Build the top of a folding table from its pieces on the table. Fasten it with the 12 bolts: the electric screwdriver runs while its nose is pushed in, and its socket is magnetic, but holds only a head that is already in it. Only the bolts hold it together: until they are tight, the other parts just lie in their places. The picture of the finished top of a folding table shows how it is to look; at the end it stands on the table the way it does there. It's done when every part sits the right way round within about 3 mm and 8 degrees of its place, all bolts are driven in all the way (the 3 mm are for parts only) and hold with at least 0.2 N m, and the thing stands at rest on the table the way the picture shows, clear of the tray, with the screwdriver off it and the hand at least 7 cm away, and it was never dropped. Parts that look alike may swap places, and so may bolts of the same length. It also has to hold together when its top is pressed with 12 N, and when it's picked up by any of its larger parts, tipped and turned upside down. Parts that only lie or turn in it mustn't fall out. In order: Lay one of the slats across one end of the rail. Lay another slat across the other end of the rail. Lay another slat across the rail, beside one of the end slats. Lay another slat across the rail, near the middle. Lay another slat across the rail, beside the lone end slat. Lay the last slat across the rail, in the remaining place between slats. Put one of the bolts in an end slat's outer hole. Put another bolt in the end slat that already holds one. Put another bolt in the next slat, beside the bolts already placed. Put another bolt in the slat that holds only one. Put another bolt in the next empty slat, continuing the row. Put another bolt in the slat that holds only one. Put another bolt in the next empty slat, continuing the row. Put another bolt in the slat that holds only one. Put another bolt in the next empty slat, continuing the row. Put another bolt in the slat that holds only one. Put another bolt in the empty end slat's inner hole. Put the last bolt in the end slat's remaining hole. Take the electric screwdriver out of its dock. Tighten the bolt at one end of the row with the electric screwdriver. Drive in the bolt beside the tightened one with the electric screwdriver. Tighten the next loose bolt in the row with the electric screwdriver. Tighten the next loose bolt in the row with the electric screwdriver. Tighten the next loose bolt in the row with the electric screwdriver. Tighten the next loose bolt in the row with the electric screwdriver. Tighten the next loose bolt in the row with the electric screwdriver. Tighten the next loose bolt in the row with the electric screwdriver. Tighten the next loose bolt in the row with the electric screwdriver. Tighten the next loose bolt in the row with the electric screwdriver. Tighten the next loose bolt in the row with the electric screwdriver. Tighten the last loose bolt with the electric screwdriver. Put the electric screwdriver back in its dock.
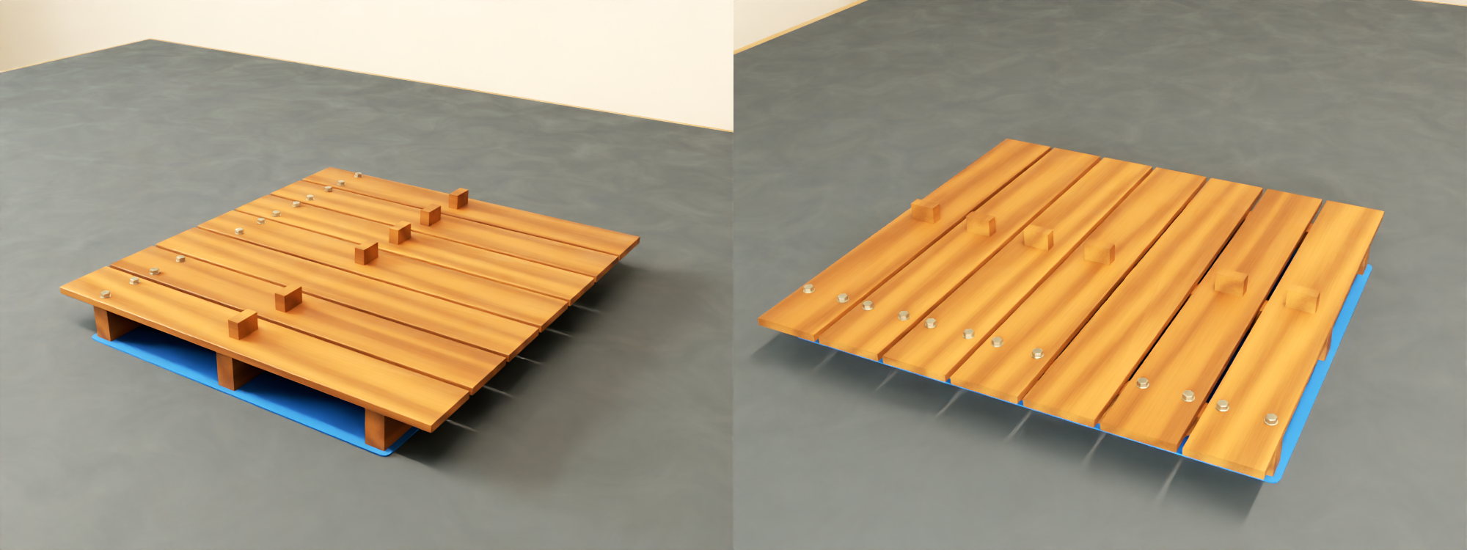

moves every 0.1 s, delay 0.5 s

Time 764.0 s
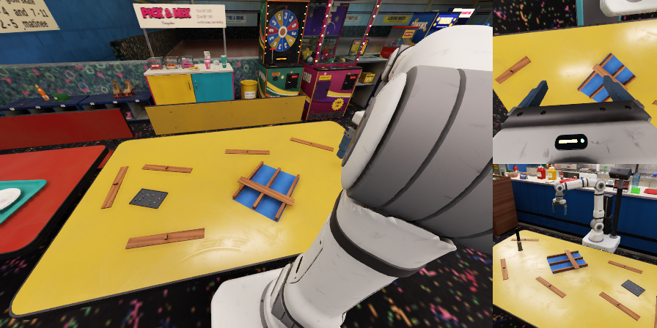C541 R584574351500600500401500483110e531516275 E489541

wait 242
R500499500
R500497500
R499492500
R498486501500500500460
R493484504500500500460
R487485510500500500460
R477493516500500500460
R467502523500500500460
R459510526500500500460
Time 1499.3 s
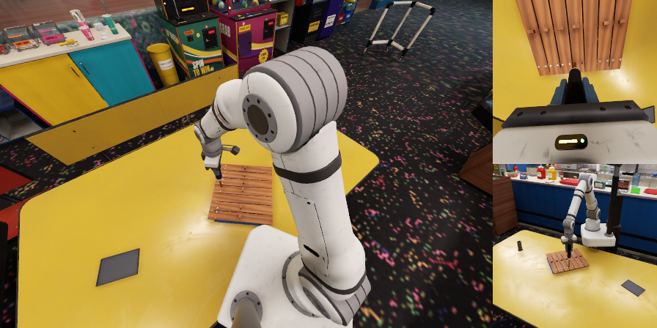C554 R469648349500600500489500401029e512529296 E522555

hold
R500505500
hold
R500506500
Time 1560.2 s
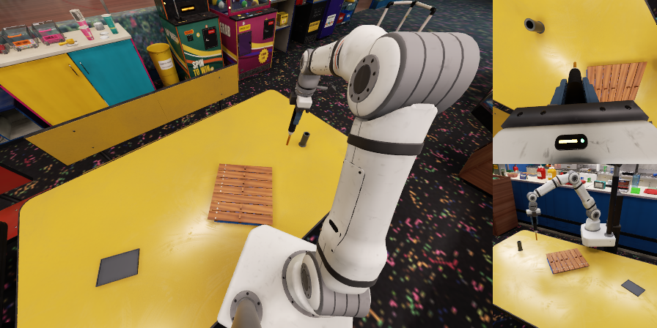C555 R557617397500600500490500401029e551530309 E522555

R536512534
R533513532
R526514524
R517513515
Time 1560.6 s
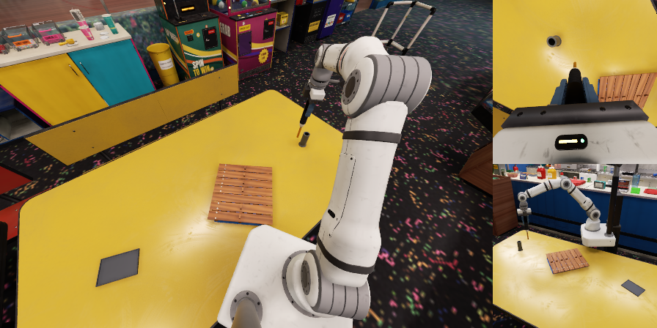C555 R573620413500600500490500401029e559543323 E522555

R508508507
R502503503
hold
hold
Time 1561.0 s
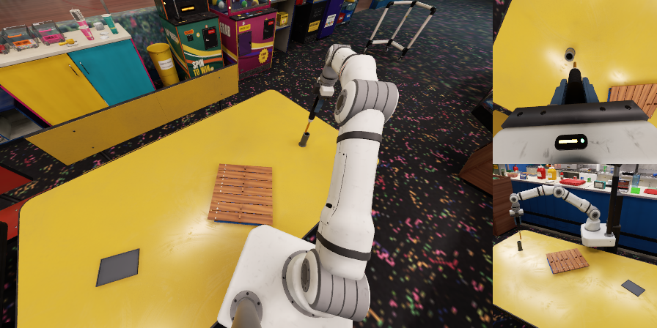C555 R587626425500600500490500401029e566560335 E522555

R500499499
R500499499
hold
hold
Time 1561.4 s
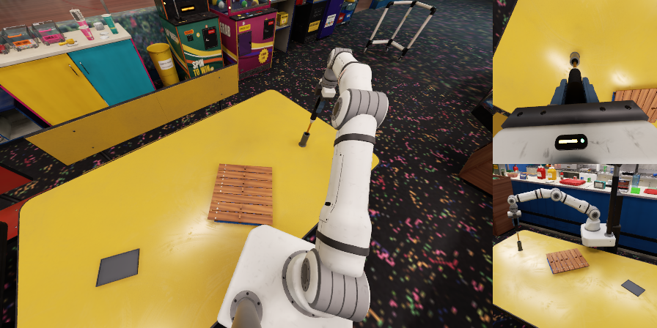C555 R589628428500600500490500401029e567564338 E522555

hold
hold
hold
hold
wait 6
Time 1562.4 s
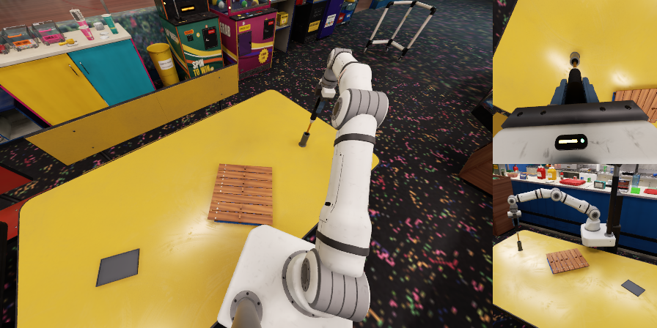C555 R589628428500600500490500401029e567564337 E522555

R500500500
R500502500
R500508500
R499513499
R499516499
R500515500
R501517500
R501519500
R500520499
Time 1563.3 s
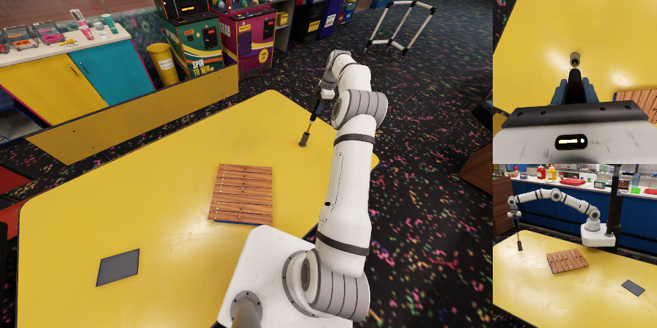C555 R589632428500600500490500401029e568565338 E522555

R500519499
R499520499
R499520500
R499517500
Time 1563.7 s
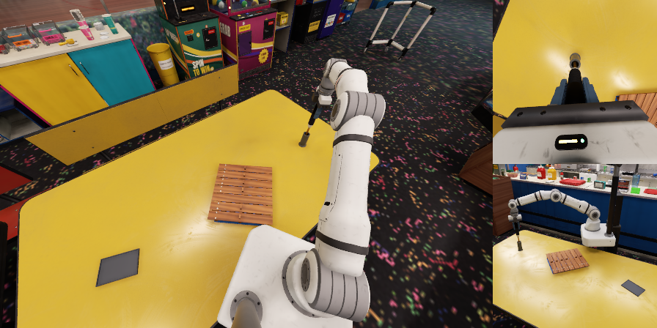C555 R589640428500600500490500401029e568567339 E522555

R500511499
R501506499
R501505499
R500504500
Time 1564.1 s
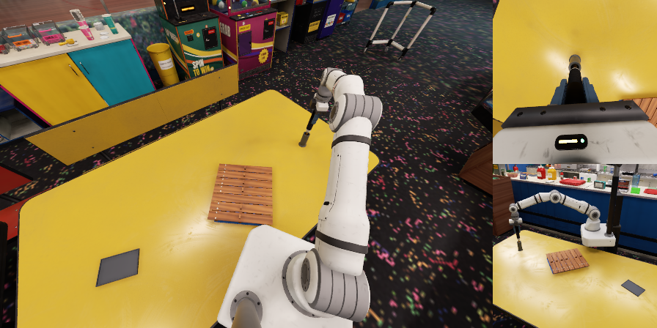C555 R589649428500600500490500401029e568569340 E522555

R499502500
hold
R499499499
hold
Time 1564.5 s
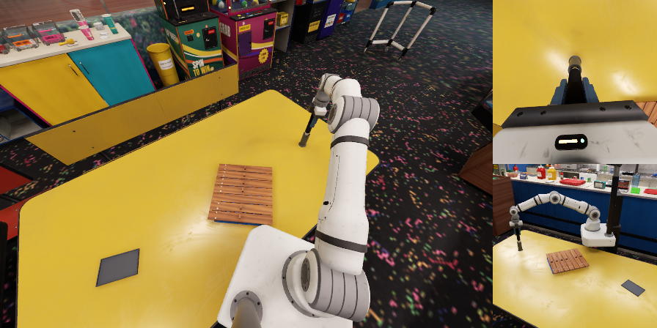C555 R589653428500600500490500401029e568571341 E522555

hold
hold
hold
hold
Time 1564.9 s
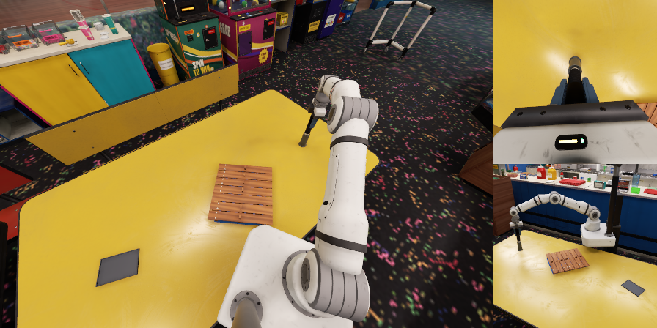C555 R589654428501600501490501401029e568571341 E522555

hold
R499500499500500500523
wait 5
R500499500
R500497500
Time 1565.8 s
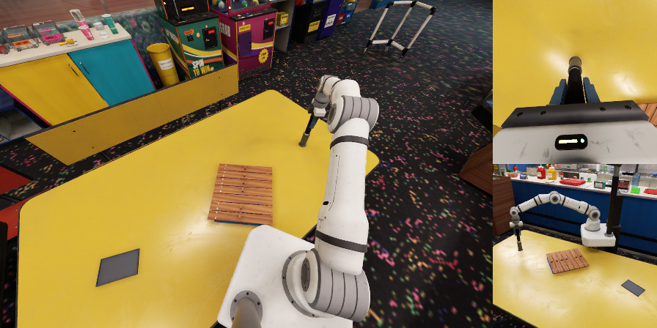C555 R589654428501600501490501401041e568570341 E522555

R500493500
R500484500
R500475500
R500468500
R500463499
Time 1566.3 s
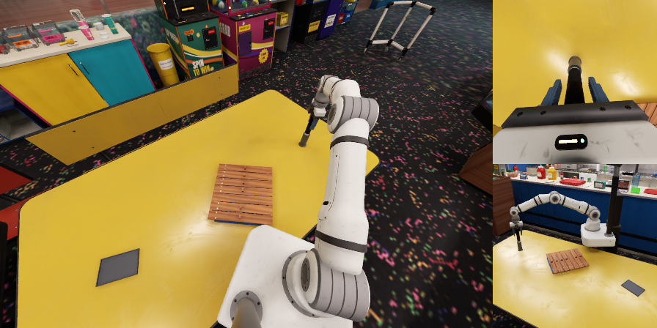C555 R589653428501600501490501401052e568571341 E522555

R501460499
R501458500
R501462500
R500468500
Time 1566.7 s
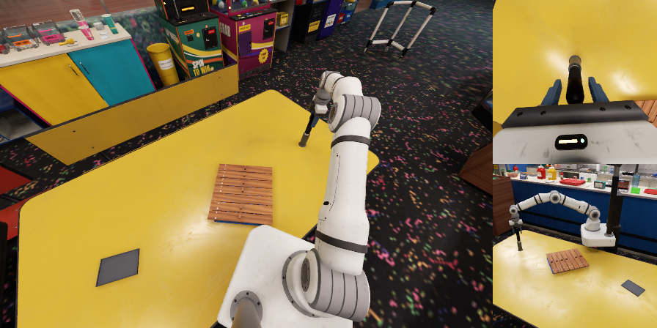C555 R589646428501600501490501401052e568567339 E522555

R499479500
R499488500
R499496500
hold
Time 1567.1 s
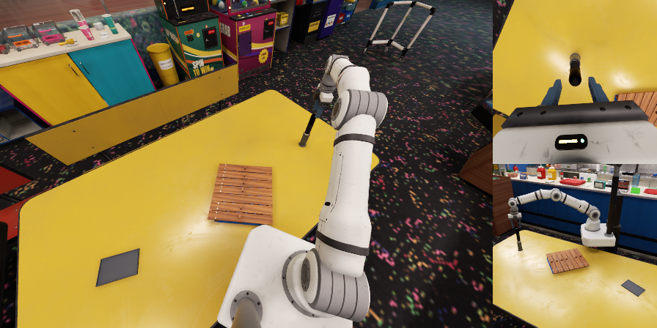C555 R589630428501600501490501401052e567564338 E522555

hold
hold
hold
hold
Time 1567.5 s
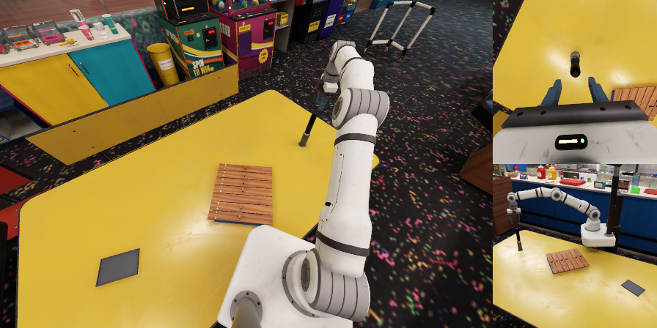C555 R589622428501600501490501401052e567563337 E522555

hold
R500499500
hold
hold
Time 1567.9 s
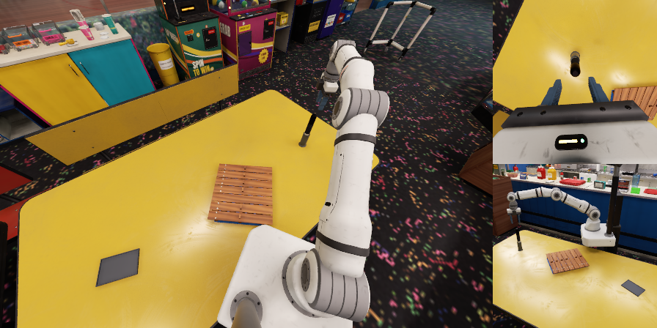C555 R589622428501600501490501401052e567563337 E522555

hold
hold
hold
hold
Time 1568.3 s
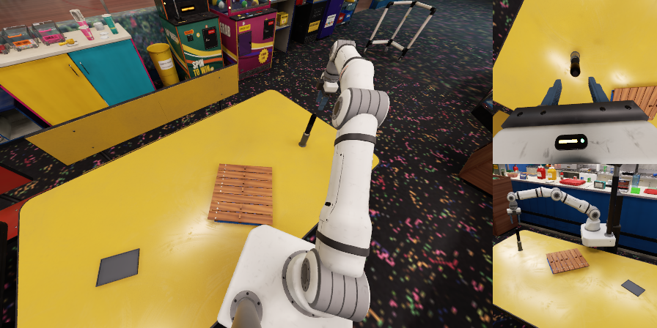C555 R589622428500600501490501401052e567563337 E522555

done
